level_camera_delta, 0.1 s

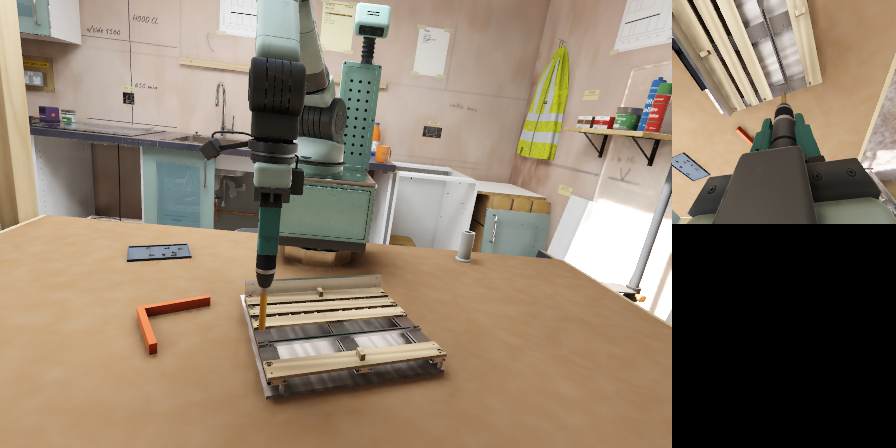R -83 199 562, 0 100 0, 19 -1 -98, 31. Camera 1160, 3 27 96, 99 -11 0

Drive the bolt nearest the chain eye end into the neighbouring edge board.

R484496545500500500469
